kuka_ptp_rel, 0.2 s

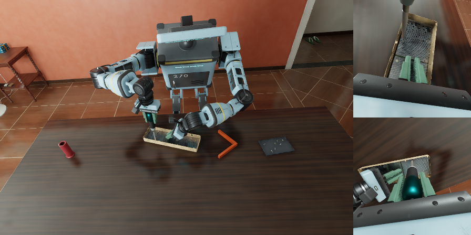R joints 133 43 -87 104 -81 98 77, 513 -208 177, 1 0 -100, -27 -96 0, 34. L joints 100 9 -75 79 -83 62 -47, 501 -134 34, -19 -68 -71, -96 27 0, 8. Torso joints 315. Base. Camera 1240 -22 887, -72 -5 -69, 0 100 -8

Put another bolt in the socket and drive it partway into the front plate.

R: PTP_REL {A1 -0.17, A2 0.04, A3 -0.06, A4 0.09, A5 -0.15, A6 -0.16, A7 0.02}
R: GRIP(19.7)
L: GRIP(9.2)
